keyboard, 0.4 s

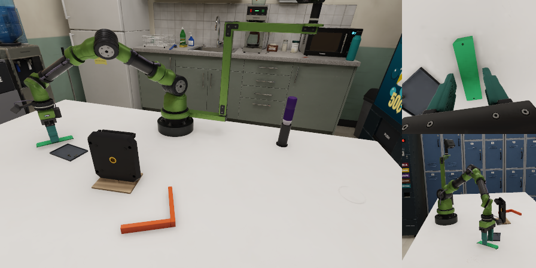R -590 438 785, 0 100 0, -59 0 81, 48. Camera 468, 1 47 89, 100 -3 0

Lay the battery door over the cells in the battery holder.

> f11 w1 x6
